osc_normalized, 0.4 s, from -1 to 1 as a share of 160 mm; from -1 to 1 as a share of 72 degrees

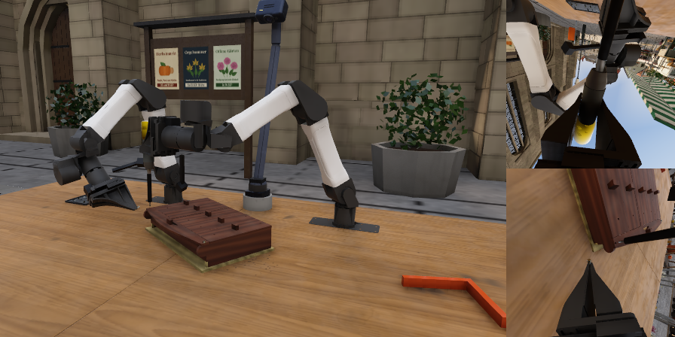R 310 -264 57, 13 69 -71, 47 59 66, 2. L 321 -198 227, -24 -97 1, 97 -24 2, 29. Camera 1119 433 368, -91 -37 -19, -38 93 1

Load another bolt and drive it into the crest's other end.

[-0.008, 0.089, 0.009, 0.031, 0.045, -0.009, 1.00, 0.000, 0.000, 0.000, 0.000, 0.000, 0.000, 0.35]
